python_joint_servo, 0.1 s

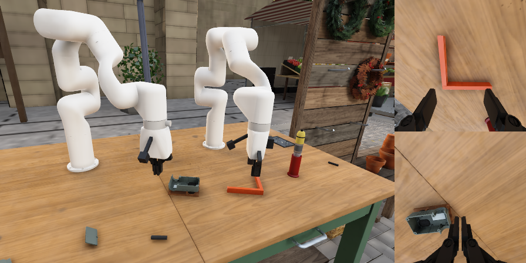R joints 49 0 -11 138 1 41 74, 389 -74 109, 0 1 -100, -61 -79 -1, 4. L joints 47 5 -39 137 5 39 -114, 481 269 92, 0 0 -100, -88 47 0, 80. Camera 1054 -230 480, -86 39 -33, 41 91 3
right.servo_j([0.853, 0.008, -0.195, 2.412, 0.019, 0.714, 1.299])
right.gripper.move(0.004)
left.servo_j([0.821, 0.094, -0.677, 2.388, 0.096, 0.683, -1.989])
left.gripper.move(0.080)

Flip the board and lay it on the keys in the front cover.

right.servo_j([0.789, -0.109, -0.238, 2.527, -0.022, 0.713, 1.329])
right.gripper.move(0.008)
